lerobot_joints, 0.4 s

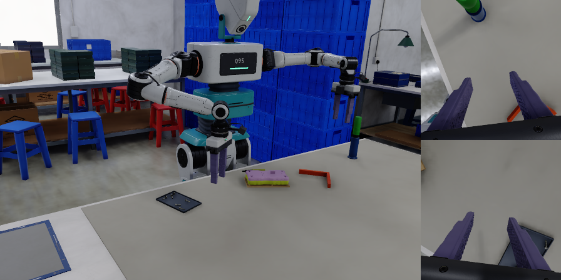R joints 74 59 -94 112 -105 77 25, 399 -272 850, -1 0 -100, 50 -87 0, 58. L joints 107 85 -106 108 -88 90 -74, 380 449 986, 0 -1 -100, 99 -11 0, 64. Torso joints 409. Base. Camera 1428 -1003 1401, -79 53 -31, 55 83 3
{"right_j1.pos": 73.6, "right_j2.pos": 59.4, "right_j3.pos": -93.7, "right_j4.pos": 112.4, "right_j5.pos": -104.7, "right_j6.pos": 76.9, "right_j7.pos": 24.8, "right_grip.pos": 45, "left_j1.pos": 106.8, "left_j2.pos": 84.7, "left_j3.pos": -105.8, "left_j4.pos": 107.7, "left_j5.pos": -88.0, "left_j6.pos": 90.5, "left_j7.pos": -73.7, "left_grip.pos": 50, "t1.pos": 408.5, "forward.pos": 0.0, "left.pos": 0.0, "turn_left.pos": 0.0}

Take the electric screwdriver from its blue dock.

{"right_j1.pos": 73.6, "right_j2.pos": 59.3, "right_j3.pos": -93.7, "right_j4.pos": 112.3, "right_j5.pos": -104.7, "right_j6.pos": 76.9, "right_j7.pos": 24.7, "right_grip.pos": 45, "left_j1.pos": 107.1, "left_j2.pos": 88.0, "left_j3.pos": -101.4, "left_j4.pos": 93.2, "left_j5.pos": -89.2, "left_j6.pos": 95.9, "left_j7.pos": -86.3, "left_grip.pos": 50, "t1.pos": 408.5, "forward.pos": -0.2, "left.pos": 0.0, "turn_left.pos": 0.0}
